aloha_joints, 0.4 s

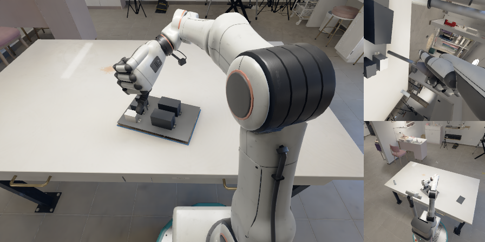R joints -16 17 90 17 125 117, 480 378 219, 8 93 -37, -98 0 -19, 0, tips 92 135 113, 31 46 96, 8 45 81, -17 45 72, -41 60 63. Torso joints 290. Base. Head 0 50. Camera 19 157 592, 64 0 -77, 0 -100 0
[-0.272, 0.301, 1.564, 0.295, 2.179, 2.034, 0.00, 0.092, 0.135, 0.113, 0.031, 0.046, 0.096, 0.008, 0.045, 0.081, -0.017, 0.045, 0.072, -0.041, 0.060, 0.063, 0.290, 0.000, 0.000, 0.000, 0.000, 0.874]

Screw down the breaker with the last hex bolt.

[-0.326, 0.081, 1.720, 0.005, 2.030, 1.957, 0.00, 0.091, 0.136, 0.114, 0.031, 0.045, 0.092, 0.008, 0.049, 0.081, -0.017, 0.047, 0.069, -0.041, 0.059, 0.064, 0.290, 0.000, 0.000, 0.000, 0.001, 0.875]
